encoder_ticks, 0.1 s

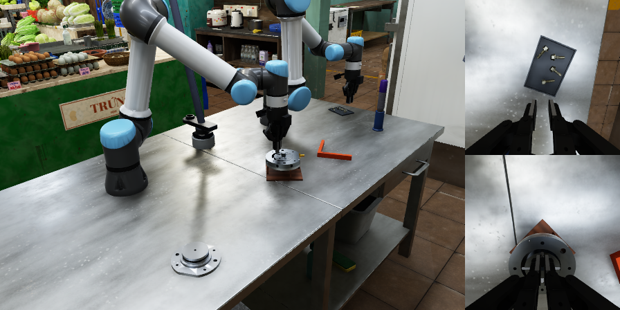R joints 39 16 109 126 89 42, 392 26 110, 0 1 -100, 5 100 1, 4. L joints -75 -4 135 132 90 -75, 287 739 86, 0 0 -100, 0 100 0, 19. Camera 1184 -959 673, -65 62 -43, 70 71 -4
2493,2225,3292,3480,3064,2526,4,1197,2008,3586,3545,3072,1200,19

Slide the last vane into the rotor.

2493,2226,3297,3489,3061,2526,0,1198,2008,3586,3545,3072,1200,19
